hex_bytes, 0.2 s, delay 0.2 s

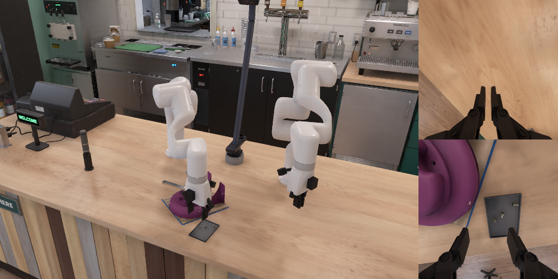R -42 884 1142, 0 100 -2, 80 -1 -61, 64. L 338 786 1082, 0 100 0, 78 0 63, 9. Camera 962, 0 44 90, 100 0 0

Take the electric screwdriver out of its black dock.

79F5F66E38038079816889BA69C8B38107FA6B6E49
